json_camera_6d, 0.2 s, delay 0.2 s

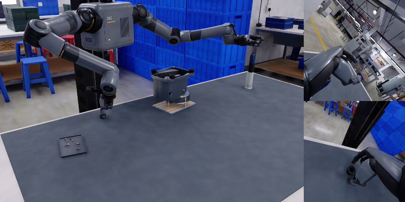R -236 60 1379, -12 93 35, -12 -36 92, 30, tips 17 15 124, 26 78 125, 6 44 75, -13 40 67. L 611 -350 1629, 7 39 -92, -100 3 -6, 27, tips 17 -17 124, 26 -76 125, 6 -44 74, -13 -40 67. Base. Camera 613, 0 -92 -39
{"right": {"position": [-0.236, 0.060, 1.379], "rotation": [-0.985, -0.068, -0.159, -0.124, -0.362, 0.924], "gripper": 0.030, "thumb": [0.017, 0.015, 0.124], "index": [0.026, 0.078, 0.125], "middle": [0.006, 0.044, 0.075], "ring": [-0.013, 0.040, 0.067]}, "left": {"position": [0.611, -0.350, 1.629], "rotation": [-0.001, -0.922, -0.388, -0.998, 0.027, -0.061], "gripper": 0.027, "thumb": [0.017, -0.017, 0.124], "index": [0.026, -0.076, 0.125], "middle": [0.006, -0.044, 0.074], "ring": [-0.013, -0.040, 0.067]}, "base": [0.000, 0.000, 0.000]}

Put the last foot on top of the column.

{"right": {"position": [-0.237, 0.067, 1.382], "rotation": [-0.985, -0.068, -0.158, -0.124, -0.360, 0.925], "gripper": 0.030, "thumb": [0.017, 0.016, 0.124], "index": [0.026, 0.077, 0.125], "middle": [0.006, 0.044, 0.074], "ring": [-0.013, 0.040, 0.067]}, "left": {"position": [0.611, -0.351, 1.629], "rotation": [-0.003, -0.921, -0.388, -0.998, 0.029, -0.060], "gripper": 0.027, "thumb": [0.017, -0.017, 0.124], "index": [0.026, -0.076, 0.125], "middle": [0.006, -0.044, 0.074], "ring": [-0.013, -0.040, 0.066]}, "base": [0.000, 0.000, 0.000]}
